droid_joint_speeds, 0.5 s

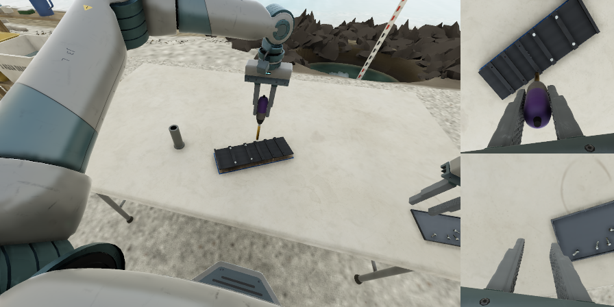R joints 84 81 -88 112 -87 83 55, 476 -483 837, -1 12 -99, -41 -91 -11, 40. L joints 109 15 -107 84 108 -79 65, 657 35 948, 2 0 -100, -1 100 0, 33. Torso joints 615. Base. Head 14 50. Camera 130 16 1335, 62 16 -77, 24 -97 0

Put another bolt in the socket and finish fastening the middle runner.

[-0.14, 0.16, -0.05, 0.02, -0.21, -0.10, 0.30, 0.65, 0.00, 0.00, 0.00, 0.00, 0.00, 0.00, 0.00, 1.00, 0.000, 0.000, 0.000, 0.000, 0.00, 0.00]
